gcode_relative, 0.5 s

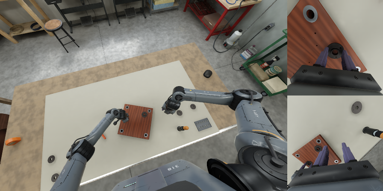R 320 -249 230, 0 0 -100, -77 -64 -1, 44. L 393 115 46, -1 1 -100, 97 25 -1, 44. Base. Camera 213 -17 1023, 35 -11 -93, -30 -95 0

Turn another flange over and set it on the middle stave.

T2 G91 G1 X0.6 Y-1.2 Z34.6
